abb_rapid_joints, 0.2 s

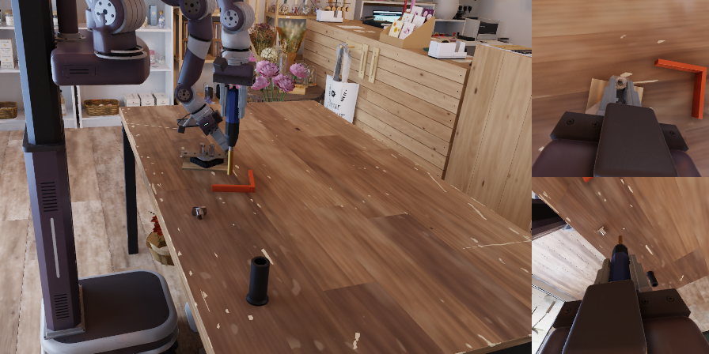R joints 42 13 30 111 1 26 -102, 300 -404 1071, 0 0 -100, 86 -50 0, 33. L joints -36 71 25 99 14 -52 7, 408 -12 832, 58 -18 -80, -29 -96 0, 18. Torso joints 855. Base. Camera -75 -1534 1426, 36 84 -40, 93 -36 7
T_ROB_R: MoveAbsJ [42.0,13.2,30.2,110.8,0.7,25.7,-102.2], vmax, fine, tool0;
T_ROB_R: g_MoveTo 32.5;
T_ROB_L: MoveAbsJ [-36.2,70.9,24.6,99.4,13.9,-51.9,6.6], vmax, fine, tool0;
T_ROB_L: g_MoveTo 18.3;
Set_torso [855.1];
Set_base [0.0,0.0,0.0];

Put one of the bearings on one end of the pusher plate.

T_ROB_R: MoveAbsJ [42.0,12.9,30.2,111.0,0.7,25.6,-102.1], vmax, fine, tool0;
T_ROB_R: g_MoveTo 22.5;
T_ROB_L: MoveAbsJ [-35.9,70.5,24.2,99.5,13.9,-49.9,6.6], vmax, fine, tool0;
T_ROB_L: g_MoveTo 0.1;
